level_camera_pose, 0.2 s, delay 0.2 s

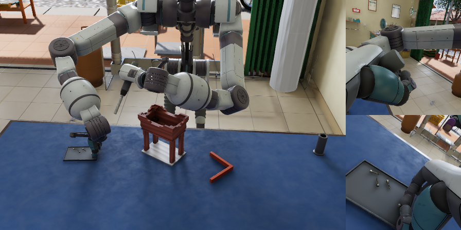R -351 1040 1251, -9 99 -4, -11 3 99, 0, tips 25 50 132, 28 67 134, 9 54 86. L -174 721 1378, -6 67 74, 93 31 -20, 0, tips 48 -80 125, 30 -52 80, 8 -50 81. Base. Camera 1803, 0 55 83, 100 0 0
R412760563491599496489503599000t500500500i500500500m500500500 L456680594494567574593531480000t500500500i500500500m500500500 B500500500

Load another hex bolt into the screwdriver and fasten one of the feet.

R412755563t500504499i500496499m500500499 L456680594494568573593531479000t496491493i501495489m500497494
